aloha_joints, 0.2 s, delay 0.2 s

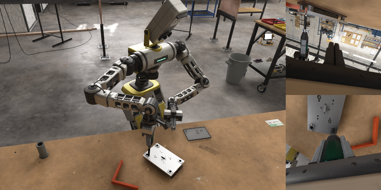R joints 78 72 -76 104 87 -92 -1, 421 -365 153, 2 1 -100, 53 -85 0, 35. L joints 47 14 -99 103 -44 -50 -86, 393 -153 90, 70 -70 -11, 71 71 0, 2. Torso joints 374. Base. Camera 944 -883 925, -62 55 -57, 65 76 2
[0.812, 0.252, -1.732, 1.804, -0.765, -0.876, -1.500, 0.02, 1.357, 1.254, -1.333, 1.811, 1.510, -1.599, -0.009, 0.31, 0.374, 0.000, 0.000, 0.000]

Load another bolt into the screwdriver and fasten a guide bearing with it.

[0.811, 0.252, -1.733, 1.802, -0.768, -0.876, -1.498, 0.00, 1.461, 1.168, -1.331, 1.891, 1.569, -1.700, 0.160, 0.23, 0.375, 0.000, 0.000, 0.000]
